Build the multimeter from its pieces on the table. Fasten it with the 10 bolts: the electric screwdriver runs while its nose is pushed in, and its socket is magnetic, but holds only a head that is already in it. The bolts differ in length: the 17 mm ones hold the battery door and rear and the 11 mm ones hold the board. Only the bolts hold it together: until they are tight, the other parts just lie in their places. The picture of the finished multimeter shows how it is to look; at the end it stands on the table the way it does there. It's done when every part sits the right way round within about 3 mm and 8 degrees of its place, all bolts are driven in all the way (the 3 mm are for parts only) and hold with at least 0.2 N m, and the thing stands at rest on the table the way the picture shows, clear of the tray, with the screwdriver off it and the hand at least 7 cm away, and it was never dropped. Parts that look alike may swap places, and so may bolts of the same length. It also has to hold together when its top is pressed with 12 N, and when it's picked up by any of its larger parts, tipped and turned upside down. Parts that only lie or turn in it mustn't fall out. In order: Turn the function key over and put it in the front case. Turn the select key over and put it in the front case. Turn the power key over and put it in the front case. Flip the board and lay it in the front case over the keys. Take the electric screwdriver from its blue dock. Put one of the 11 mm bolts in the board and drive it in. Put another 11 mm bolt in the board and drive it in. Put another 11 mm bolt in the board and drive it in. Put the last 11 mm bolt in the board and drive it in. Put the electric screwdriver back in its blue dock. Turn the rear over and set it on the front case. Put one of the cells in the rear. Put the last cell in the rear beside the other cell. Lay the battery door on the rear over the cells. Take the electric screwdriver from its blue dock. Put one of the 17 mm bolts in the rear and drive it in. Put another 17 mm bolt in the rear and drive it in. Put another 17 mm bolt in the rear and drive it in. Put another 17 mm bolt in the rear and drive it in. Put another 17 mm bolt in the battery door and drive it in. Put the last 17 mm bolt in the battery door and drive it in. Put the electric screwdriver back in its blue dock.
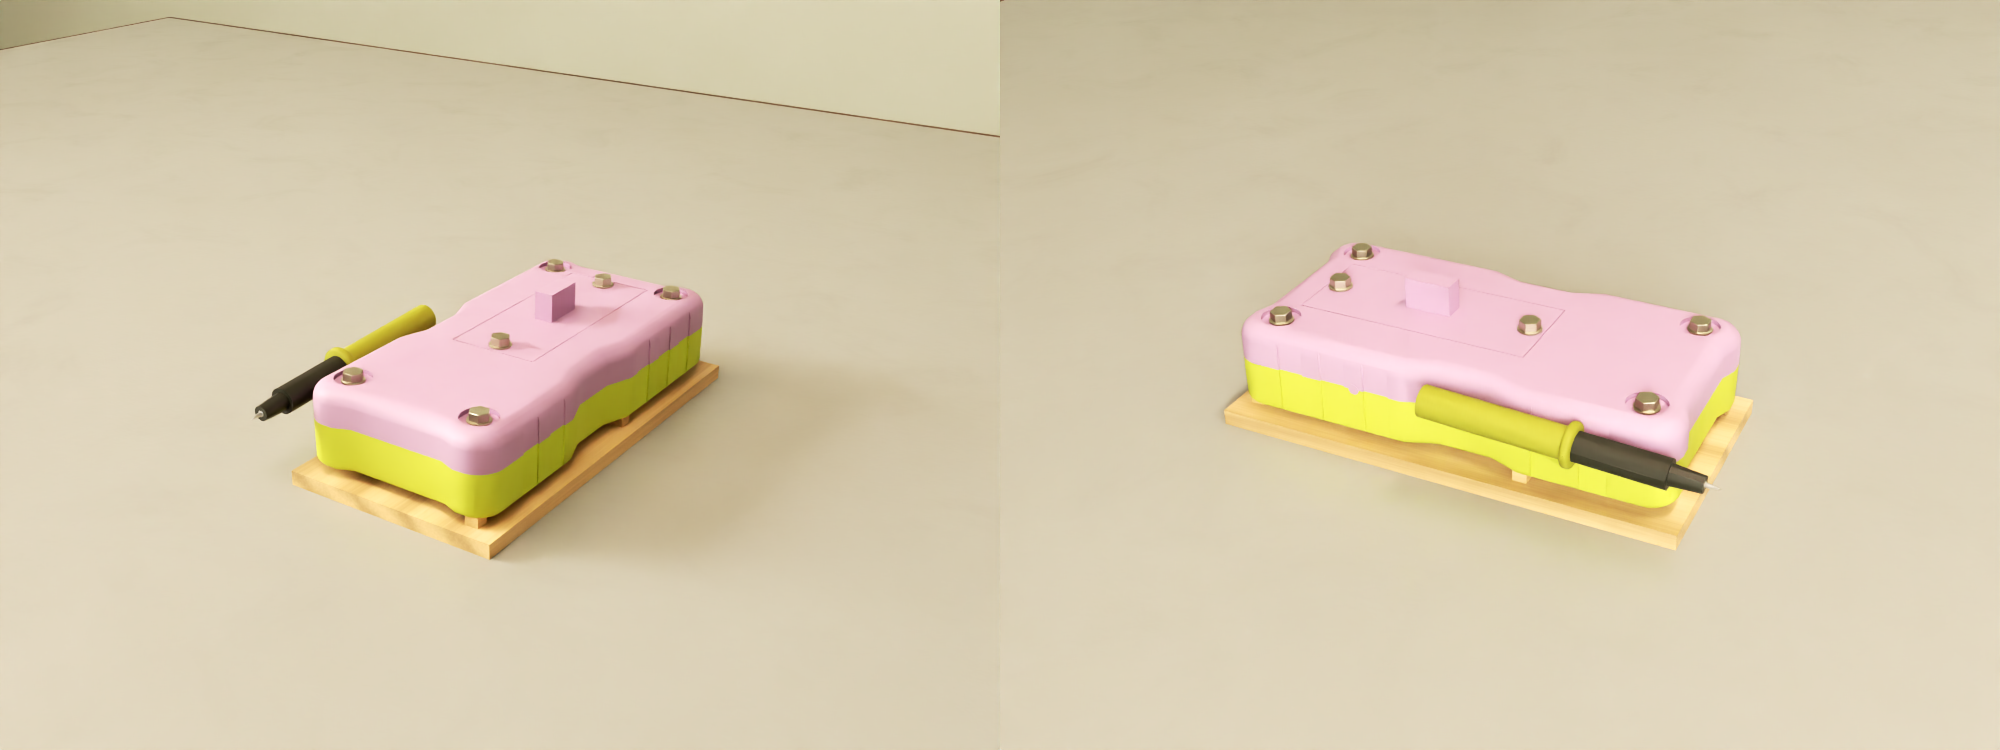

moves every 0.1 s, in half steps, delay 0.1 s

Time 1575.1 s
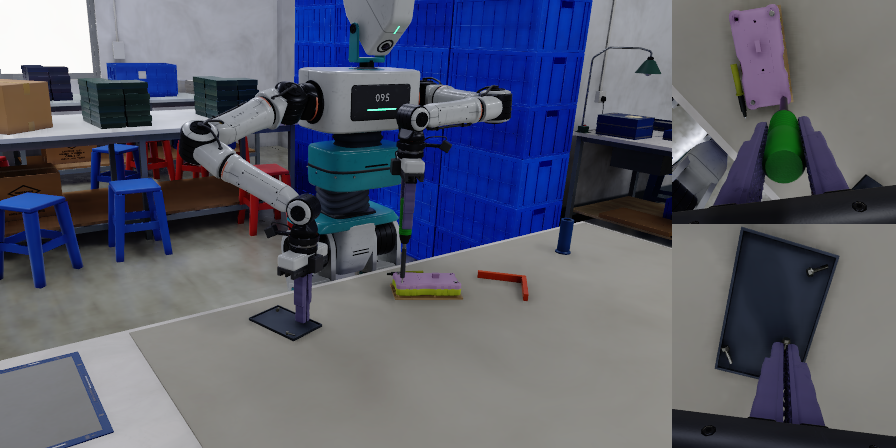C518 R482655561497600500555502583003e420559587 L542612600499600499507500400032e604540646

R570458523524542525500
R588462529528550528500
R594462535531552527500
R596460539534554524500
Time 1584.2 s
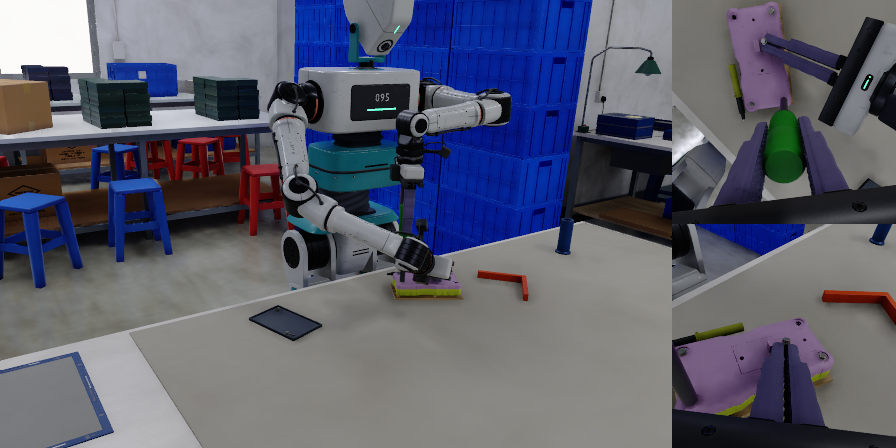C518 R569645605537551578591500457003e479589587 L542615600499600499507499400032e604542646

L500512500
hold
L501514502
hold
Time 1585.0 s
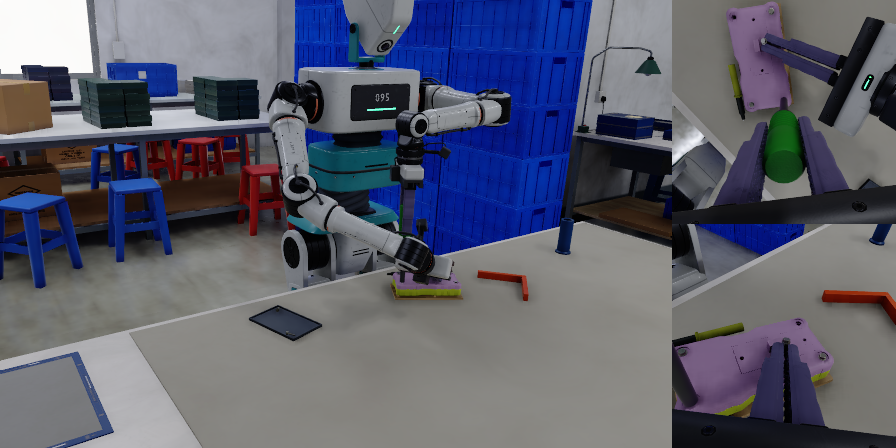C518 R569645605537551578591500457003e479589587 L542616601499600499507499400032e604542646

hold
L502514499
hold
hold
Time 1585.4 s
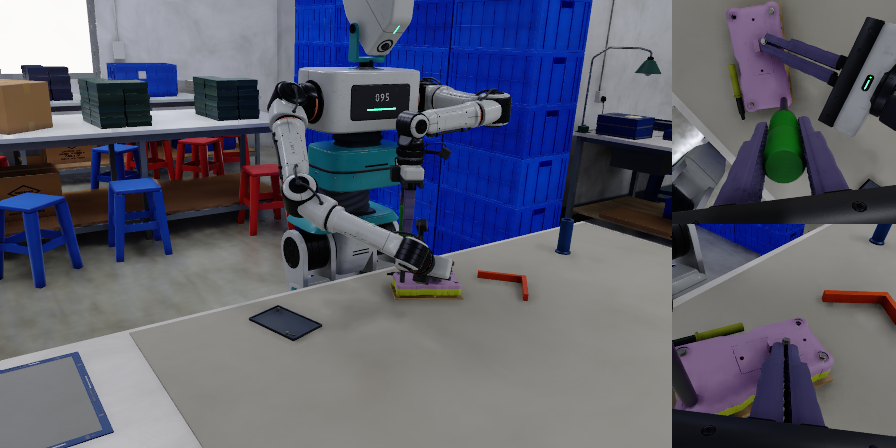C518 R569645605537551578590500457003e479589587 L542616600499600499507499400032e604542646

hold
hold
hold
hold
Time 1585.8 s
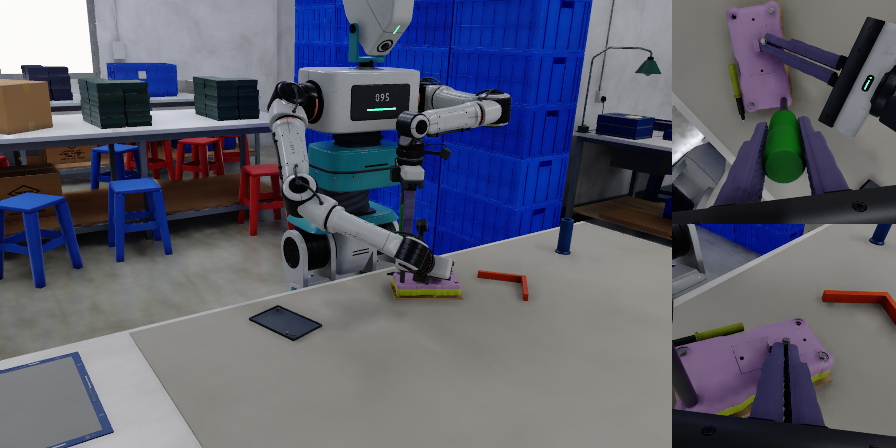C518 R569645605537551578591500457003e479589587 L542616600499600499507500400032e604542646

L500514500
hold
hold
hold
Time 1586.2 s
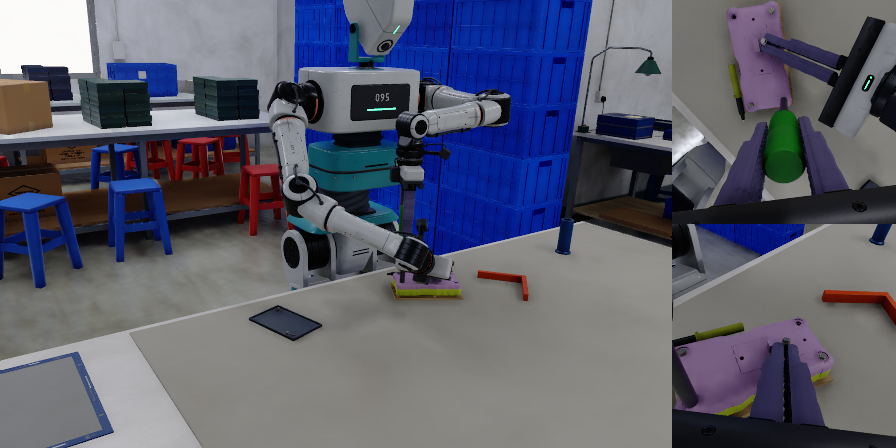C518 R569645605537551578591500457003e479589587 L542616600499600499507500400032e604542646

hold
hold
hold
L501514502
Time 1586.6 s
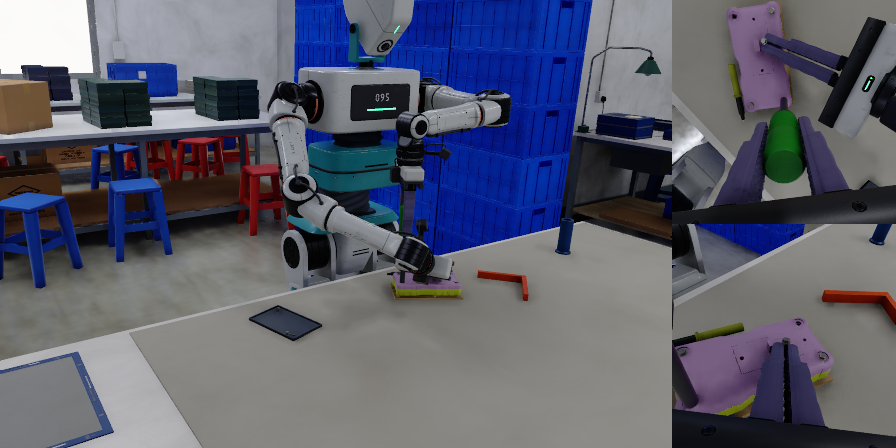C518 R569645605537551578591500457003e479589587 L542616600499600500508500400032e604542646

hold
hold
hold
hold
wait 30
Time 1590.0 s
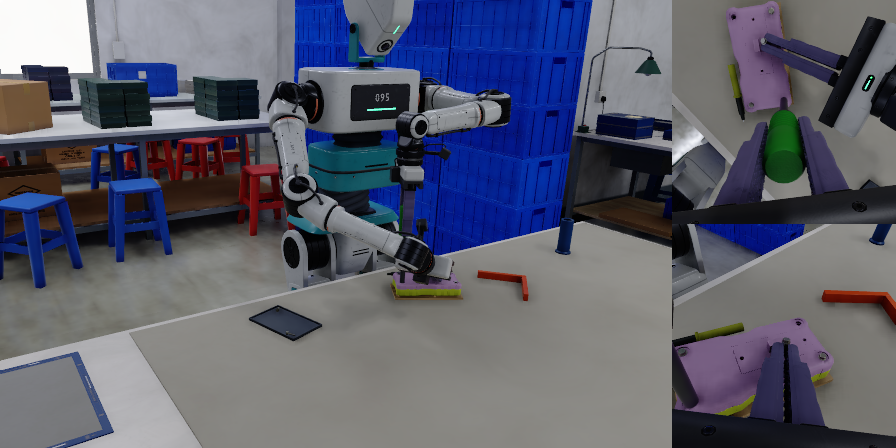C518 R569645605537551578590500457003e479589587 L542616600499600499507499400032e604542646

hold
hold
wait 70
L500510500
L500504500
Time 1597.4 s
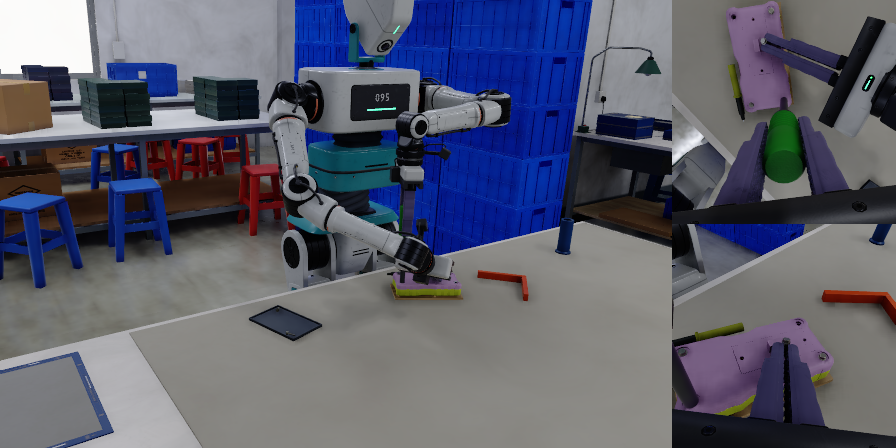C518 R569645605537551578590500457003e479589587 L542616600499600499507499400032e604542646

L500496500
L500490500
L501486502
L503478503
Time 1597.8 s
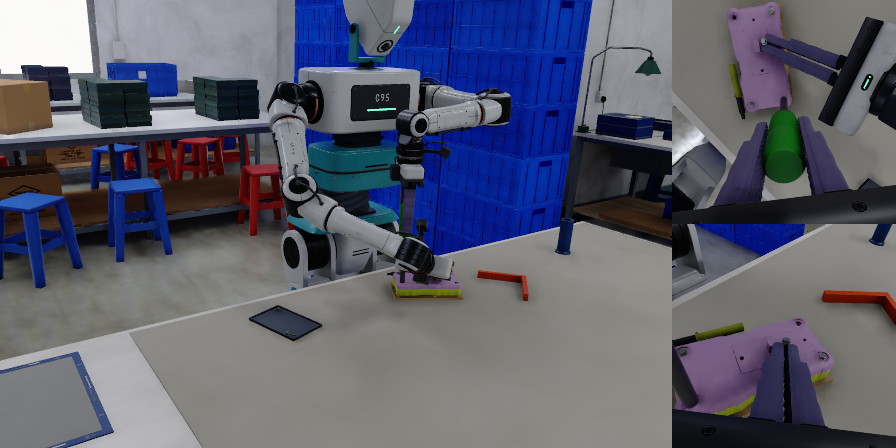C518 R569645605537551578591500458003e479590587 L542615600499600499507499400032e604542646

L514476508500504500500
R499506498 L531476514500508500500
R499500498 L554472525500512500500
R499492498499502503500 L573470537500514500500
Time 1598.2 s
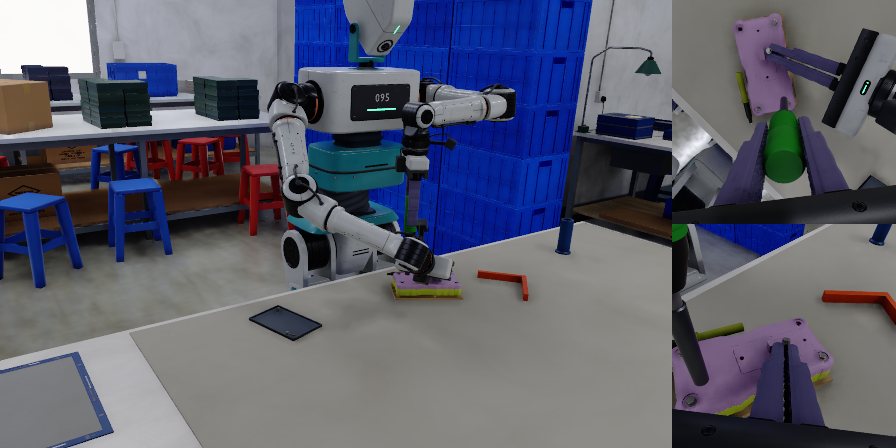C518 R569645605536551578591500458003e479589587 L547609603499600499503499400032e607539648

R500480500504508499500 L579466541
R504474505511514494500 L579462539502498499500
R515476522522528485500 L578458537502490499500
R525480540530540478500e426546536 L576458538502488499500
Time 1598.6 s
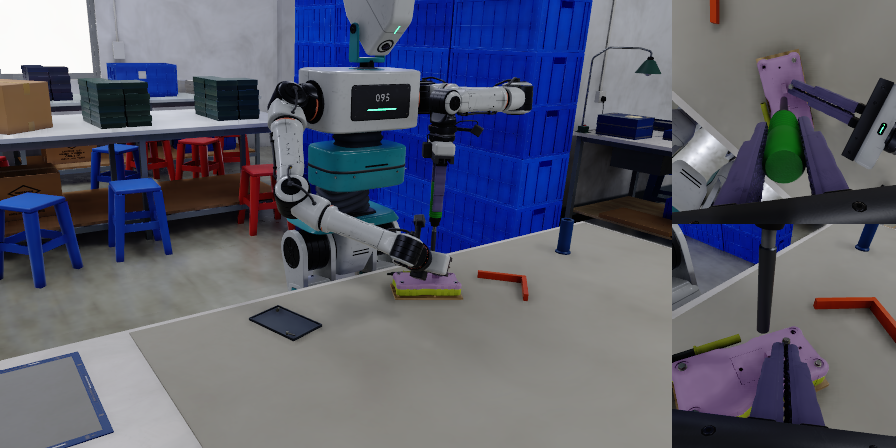C518 R570641606544546577587500450003e475590587 L564602611498600499500499400032e622536660

R527482545533548473500 L561464531502490499500
R526480542532548471500 L543476523502492499500
R521484533524540474500 L523488511
R515490522516528481500
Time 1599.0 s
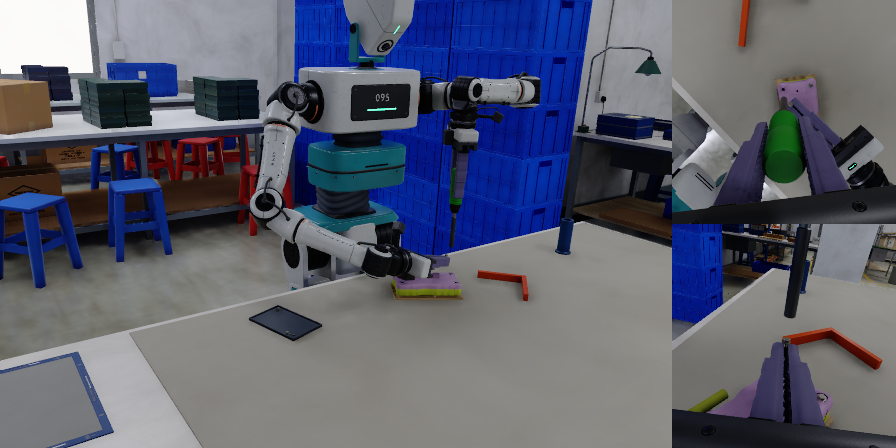C518 R575637615575518564565500424003e459601598 L577595617498600499507499400032e631533671

R509494512509514490500
hold
R501500502499500498500 L500498500
hold
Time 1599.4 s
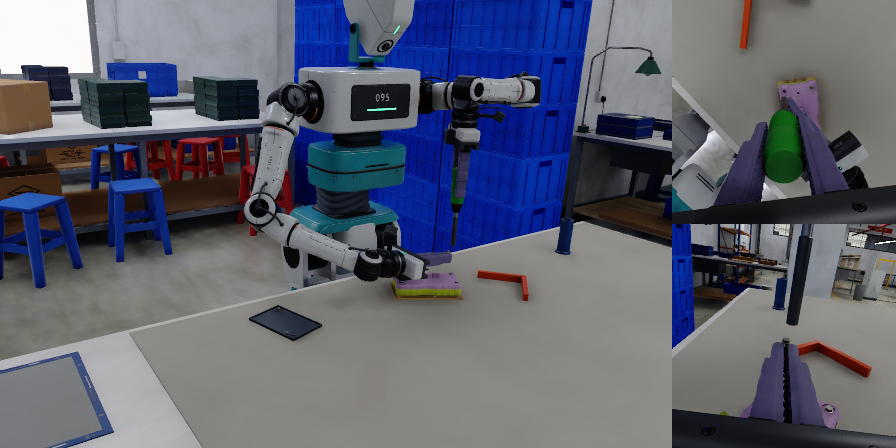C518 R577636616582509557557500418003e454606606 L577595617498600499507500400032e631532672

hold
hold
hold
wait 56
R503496501497500503500
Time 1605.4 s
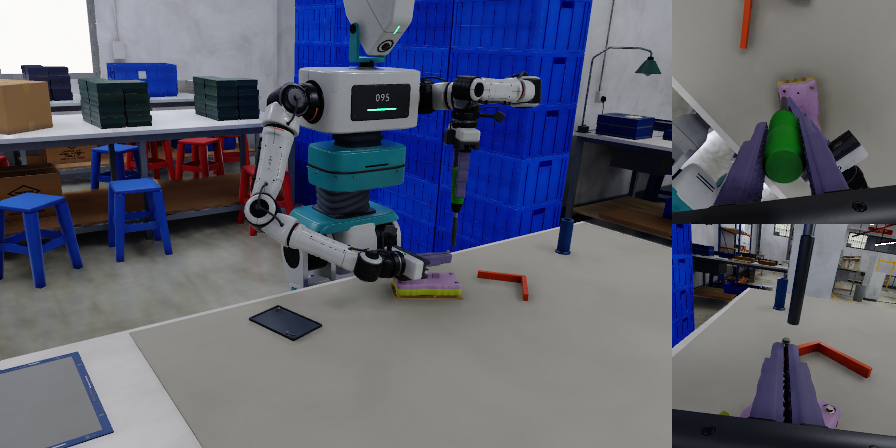C518 R577636617582509557557500418003e454607606 L577595617498600499507500400032e631532672

R507492502496500506500
R511490500493500511500
R511486502493500511500
R509486501495500508500
